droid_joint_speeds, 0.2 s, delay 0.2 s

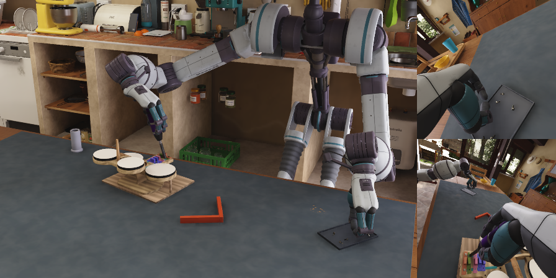R joints 51 60 -7 100 102 -83 -38, 640 -401 951, -9 23 -97, 52 84 15, 24, tips 21 35 153, 34 77 154, 9 82 154. L joints 46 13 0 108 -3 -90 28, 753 330 789, 4 -2 -100, -88 -47 -3, 0, tips 24 -45 133, 27 -72 135, 8 -54 93. Torso joints 420. Base. Camera 2017 472 1547, -84 -41 -37, -44 90 0

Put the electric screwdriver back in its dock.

[-0.14, 0.09, 0.05, 0.17, -0.21, 0.23, 0.51, 0.92, 0.000, 0.000, 0.000, 0.000, 0.000, 0.000, 0.000, 0.000, 0.000, 0.00, 0.00, 0.00, 0.00, 0.00, 0.00, 0.00, 1.00, 0.000, 0.000, 0.000, 0.000, 0.000, 0.000, 0.000, 0.000, 0.000, 0.000, 0.000, 0.000, 0.00]
